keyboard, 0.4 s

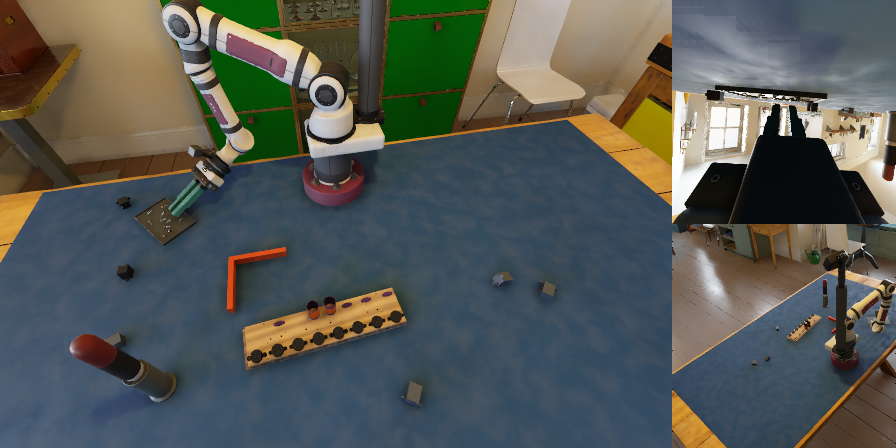R -434 584 547, -68 41 -60, 66 1 -75, 11. Camera 614, -2 77 64, 100 3 0

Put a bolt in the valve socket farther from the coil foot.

> f2 w1
